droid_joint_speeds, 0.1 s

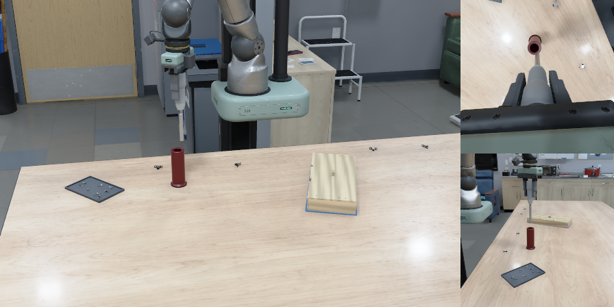R joints 58 25 30 97 -13 62 99, 461 -289 277, 0 1 -100, -85 53 0, 35. Torso joints 516. Base. Camera 2038 -454 771, -90 18 -39, 19 98 0

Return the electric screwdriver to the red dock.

[0.01, 0.10, -0.04, -0.04, -0.03, -0.05, -0.04, 1.00, 0.000, 0.000, 0.000, 0.00]
